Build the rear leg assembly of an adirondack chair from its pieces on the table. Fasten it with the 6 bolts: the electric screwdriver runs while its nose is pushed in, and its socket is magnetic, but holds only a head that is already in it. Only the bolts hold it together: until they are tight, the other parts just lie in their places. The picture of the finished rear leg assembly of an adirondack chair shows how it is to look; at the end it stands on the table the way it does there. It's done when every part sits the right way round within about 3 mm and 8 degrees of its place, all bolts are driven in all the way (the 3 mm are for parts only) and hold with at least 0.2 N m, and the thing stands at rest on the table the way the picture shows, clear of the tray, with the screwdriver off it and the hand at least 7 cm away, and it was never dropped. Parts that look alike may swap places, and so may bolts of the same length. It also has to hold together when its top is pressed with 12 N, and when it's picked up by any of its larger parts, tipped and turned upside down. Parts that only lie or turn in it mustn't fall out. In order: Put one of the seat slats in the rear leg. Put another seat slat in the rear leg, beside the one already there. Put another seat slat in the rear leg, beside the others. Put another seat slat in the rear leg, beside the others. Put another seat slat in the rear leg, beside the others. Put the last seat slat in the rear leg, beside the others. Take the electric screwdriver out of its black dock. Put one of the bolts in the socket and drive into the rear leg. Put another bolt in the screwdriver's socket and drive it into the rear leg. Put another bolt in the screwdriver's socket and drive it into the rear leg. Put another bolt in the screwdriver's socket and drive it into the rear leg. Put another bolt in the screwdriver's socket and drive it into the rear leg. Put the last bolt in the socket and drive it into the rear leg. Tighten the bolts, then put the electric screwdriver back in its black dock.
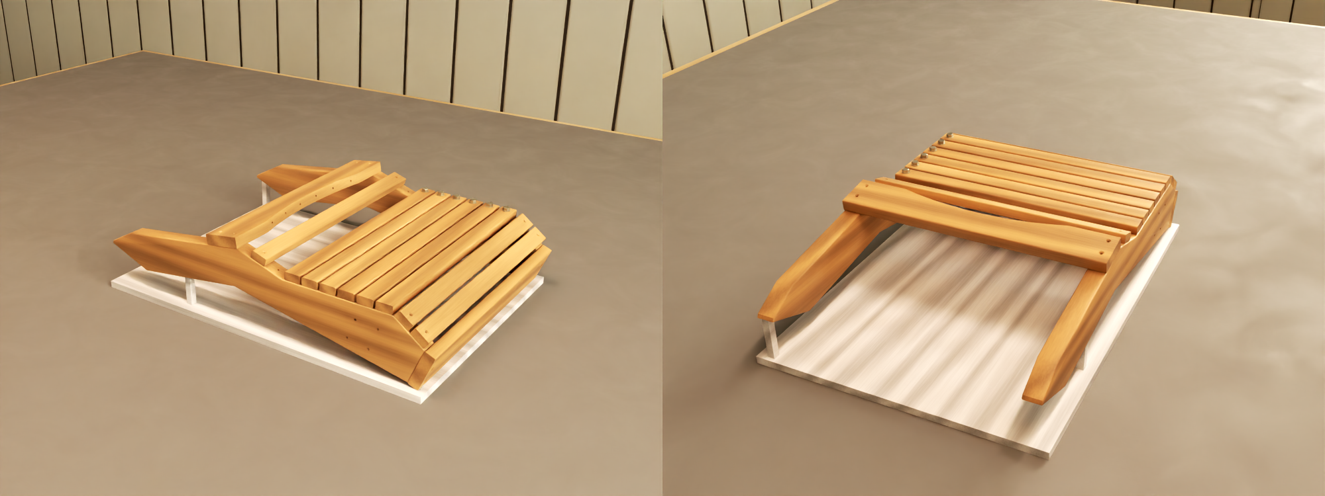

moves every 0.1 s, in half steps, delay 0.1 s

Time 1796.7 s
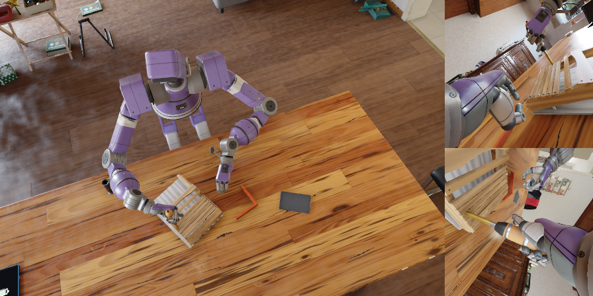C557 R425858373545537419586505551000t566596578i521532575m505528562r489528552e345853458 L470882427492589455516545588002t518466606i518440608m507457574r490460566e528852526

hold
hold
hold
hold
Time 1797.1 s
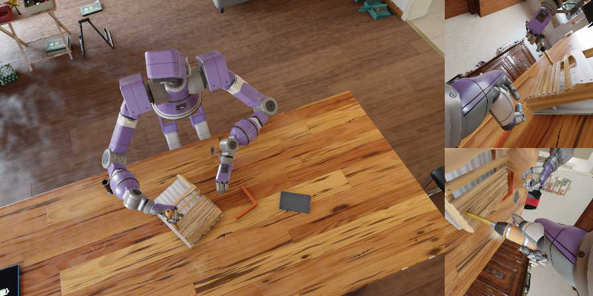C557 R425858373545537419586505551000t566596578i521532575m505528562r489528552e345853458 L470882427492589455516545588002t518466606i518440608m507457574r490460566e528852526

hold
hold
hold
hold
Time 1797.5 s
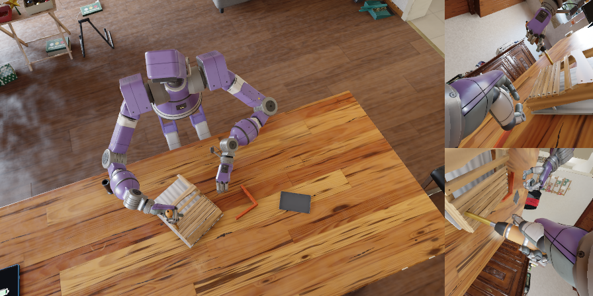C557 R425858373545537419586505551000t566596578i521532575m505528562r489528552e345853458 L470882427492589455516545588002t518466606i518440608m507457574r490460566e528852526

hold
hold
hold
hold
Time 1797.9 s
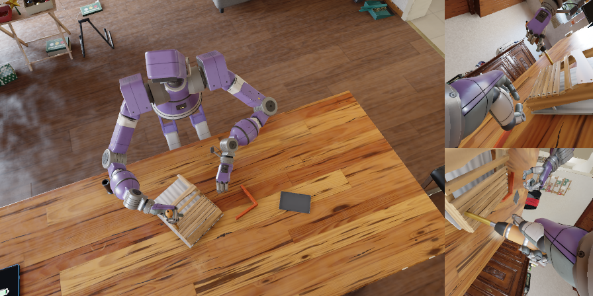C557 R425858373545537419586505551000t566596578i521532575m505528562r489528552e345853458 L470882427492589455516545588002t518466606i518440608m507457574r490460566e528852526

hold
hold
hold
hold
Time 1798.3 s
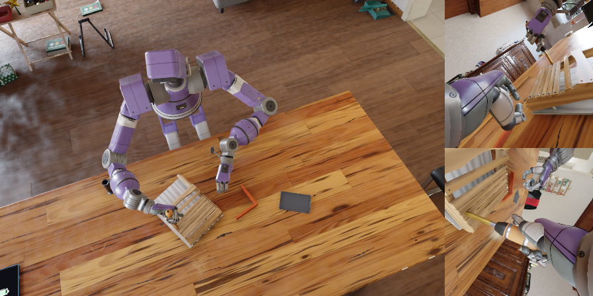C557 R425858373545537419586505551000t566596578i521532575m505528562r489528552e345853458 L470882427492589455516545588002t518466606i518440608m507457574r490460566e528852526

hold
hold
hold
hold
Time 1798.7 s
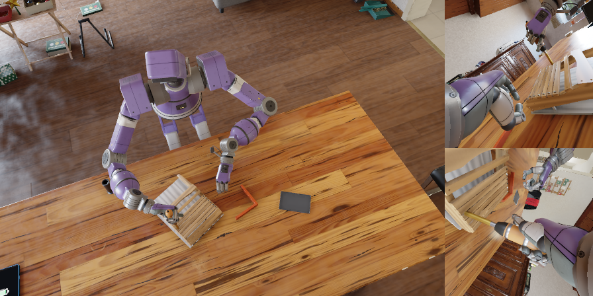C557 R425858373545537419586505551000t566596578i521532575m505528562r489528552e345853458 L470882427492589455516545588002t518466606i518440608m507457574r490460566e528852526

R500498500
R500494500
R497494503
R493492504
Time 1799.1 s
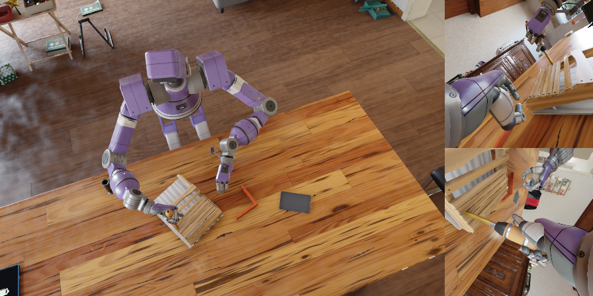C557 R425858373545537419586505551000t566596578i521532575m505528562r489528552e345853458 L470882427492589455516545588002t518466606i518440608m507457574r490460566e528852526

R490494506
R487496506
R490500504
R494502502
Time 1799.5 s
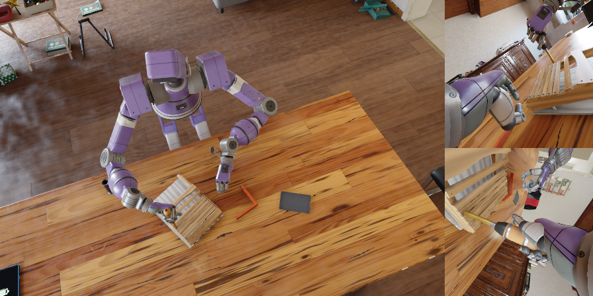C557 R423857374545537419586505551000t566596578i521532575m505528562r489528552e343852459 L470882427492589455516545588002t518466606i518440608m507457574r490460566e528852526

hold
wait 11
R500500500
R500502500
R501502501500500500500
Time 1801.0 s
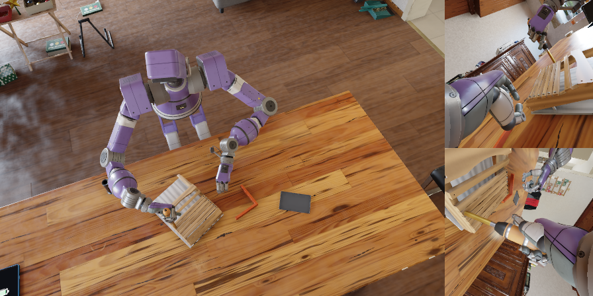C557 R423858374545537419586505551000t566596578i521532575m505528562r489528552e343853459 L470882427492589455516545588002t518466606i518440608m507457574r490460566e528852526

R501502501
R500502500
R499502501
R499504501
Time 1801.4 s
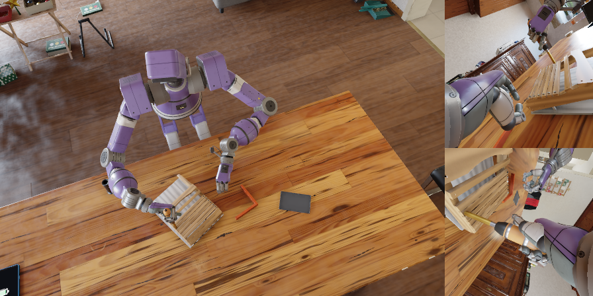C557 R423858374545537419586505551000t566596578i521532575m505528562r489528552e343853460 L470882427492589455516545588002t518466606i518440608m507457574r490460566e528852526

hold
R500506500
R500500500
hold
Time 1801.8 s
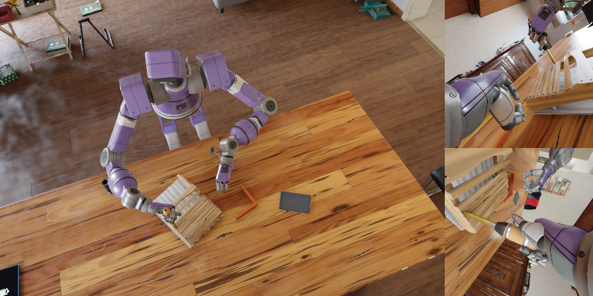C557 R423858375545537419586505551000t566596578i521532575m505528562r489527552e343853460 L470882427492589455516545588002t518466606i518440608m507457574r490460566e528852526

hold
hold
hold
hold
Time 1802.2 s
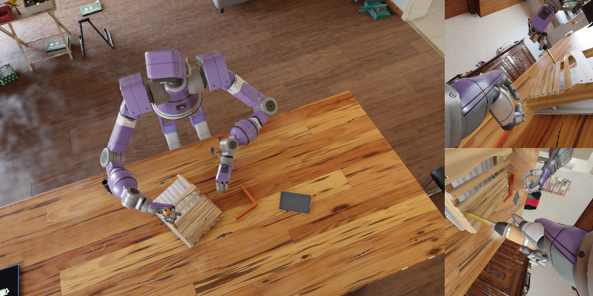C557 R423858375545537419586505551000t566596578i521532575m505528562r489528552e343853460 L470882427492589455516545588002t518466606i518440608m507457574r490460566e528852526

hold
hold
hold
hold
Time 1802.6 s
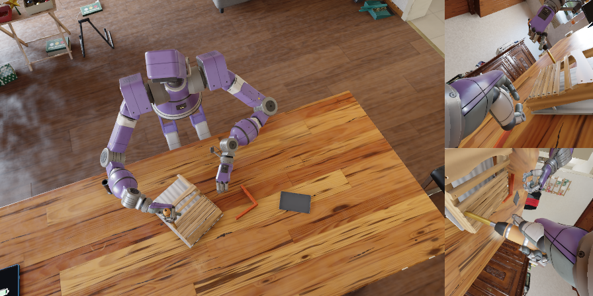C557 R423858375545537419586505551000t566596578i521532575m505528562r489528552e343853460 L470882427492589455516545588002t518466606i518440608m507457574r490460566e528852526

hold
hold
hold
hold
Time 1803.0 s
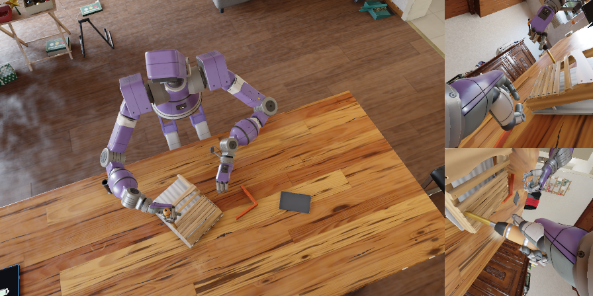C557 R423858375545537419586505551000t566596578i521532575m505528562r489528552e343853460 L470882427492589455516545588002t518466606i518440608m507457574r490460566e528852526

hold
hold
hold
hold
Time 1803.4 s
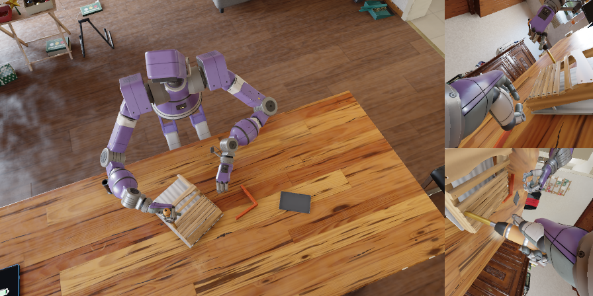C557 R423858375545537419586505551000t566596578i521532575m505528562r489528552e343853460 L470882427492589455516545588002t518466606i518440608m507457574r490460566e528852526

hold
hold
hold
hold
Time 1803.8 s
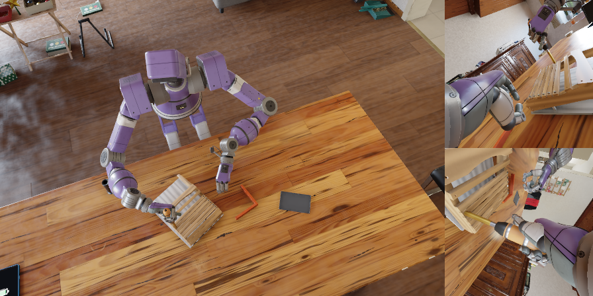C557 R423858375545537419586505551000t566596578i521532575m505528562r489528552e343853460 L470882427492589455516545588002t518466606i518440608m507457574r490460566e528852526

hold
hold
hold
hold
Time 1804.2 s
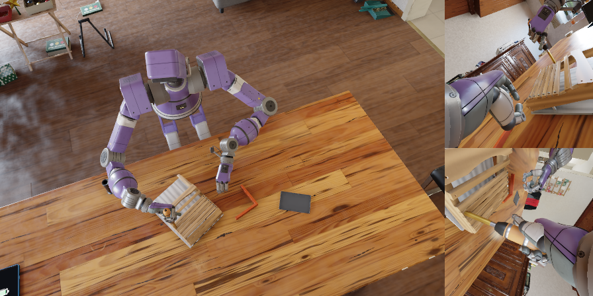C557 R423858375545537419586505551000t566596578i521532575m505528562r489528552e343853460 L470882427492589455516545588002t518466606i518440608m507457574r490460566e528852526

hold
hold
hold
hold
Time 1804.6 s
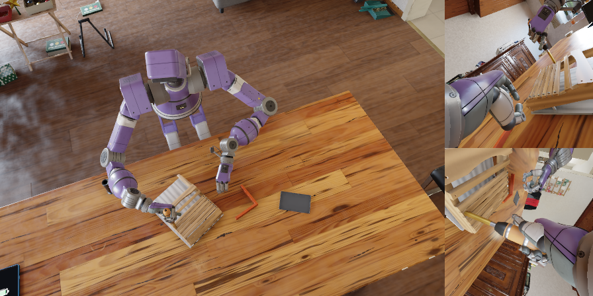C557 R423858375545537419586505551000t566596578i521532575m505528562r489528552e343853460 L470882427492589455516545588002t518466606i518440608m507457574r490460566e528852526

hold
hold
hold
hold
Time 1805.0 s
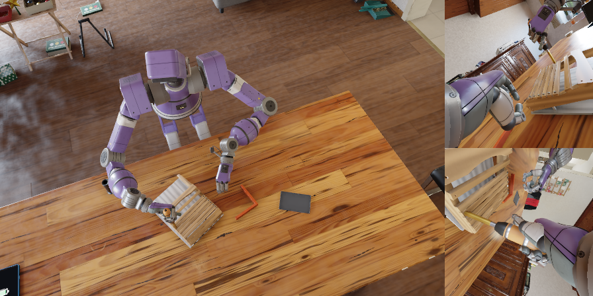C557 R423858375545537419586505551000t566596578i521532575m505528562r489528552e343853460 L470882427492589455516545588002t518466606i518440608m507457574r490460566e528852526

hold
hold
hold
hold
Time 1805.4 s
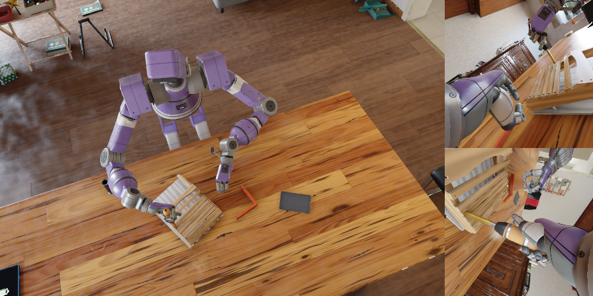C557 R423858375545537419586505551000t566596578i521532575m505528562r489528552e343853460 L470882427492589455516545588002t518466606i518440608m507457574r490460566e528852526

hold
hold
hold
hold
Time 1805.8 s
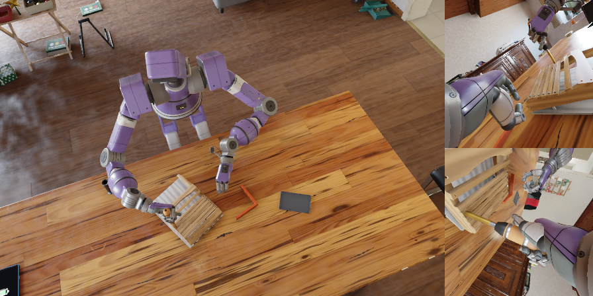C557 R423858375545537419586505551000t566596578i521532575m505528562r489528552e343853460 L470882427492589455516545588002t518466606i518440608m507457574r490460566e528852526

hold
hold
R500494500
R500486500
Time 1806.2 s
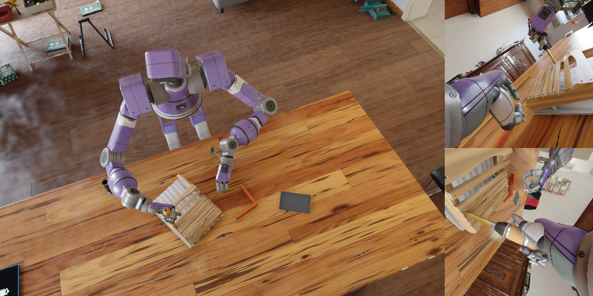C557 R423858375545537419586505551000t566596578i521532575m505528562r489528552e343853460 L470882427492589455516545588002t518466606i518440608m507457574r490460566e528852526

R504476504
R511470512
R525474526
R540482542
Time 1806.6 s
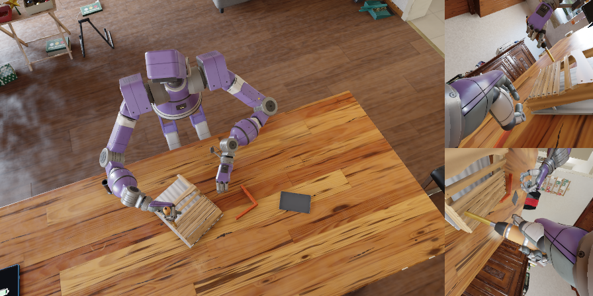C557 R424854376545537419586505551000t566596578i521532575m505528562r489528552e343852459 L470882427492589455516545588002t518466606i518440608m507457574r490460566e528852526

R552490555500500500500
R557494561
R559496563
R559496566
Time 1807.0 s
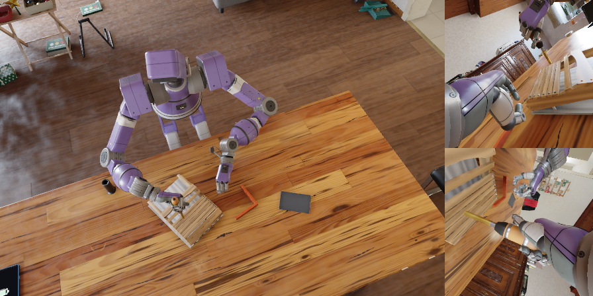C557 R433852386545536419586506550000t566596578i521532575m505528562r489528552e343853460 L470882427492589455516545588002t518466606i518440608m507457574r490460566e528852526

R557494564
R556496563
R557496561
R557498561e546532513
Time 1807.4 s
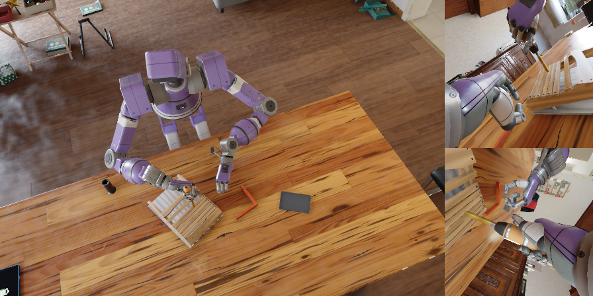C557 R445851399545536419586506550000t566596578i521532575m505528562r489528552e348858462 L470882427492589455516545588002t518466606i518440608m507457574r490460566e528852526

R549502555
R537508542
R523514525
R511516512
